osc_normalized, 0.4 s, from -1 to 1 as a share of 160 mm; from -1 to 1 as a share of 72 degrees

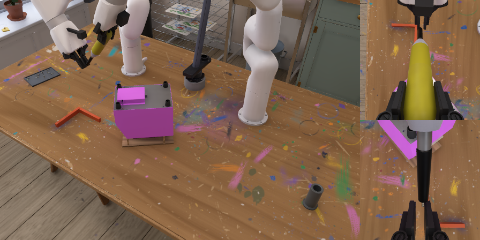R 424 -256 262, 0 57 -82, 100 0 0, 10. L 426 -101 419, 0 -40 -92, -100 -3 1, 33. Camera 1132 648 928, -63 -41 -66, -55 84 1

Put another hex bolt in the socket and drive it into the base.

[-0.020, -0.170, -0.143, 0.000, 0.000, 0.000, 0.78, -0.035, 0.118, 0.120, 0.027, -0.032, -0.044, 1.00]
